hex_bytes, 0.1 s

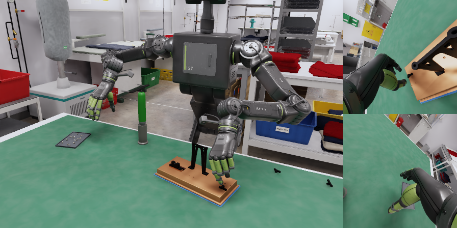R -287 426 1113, 0 100 0, -46 0 -89, 96, tips 15 -12 123, 21 106 124, 4 106 125, -13 107 122, -28 104 102. L 173 490 731, 26 95 -19, 60 0 80, 15, tips 15 -26 125, 15 -69 127, 6 -44 74, -10 -40 66, -21 -39 60. Base. Camera 562, 0 36 93, 100 -1 0

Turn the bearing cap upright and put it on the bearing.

8008008008008008000008008008008008008008008008008008008008008008008008008008008008005EE7FF87F7EE8017967ED800800800800800800800800800800800800
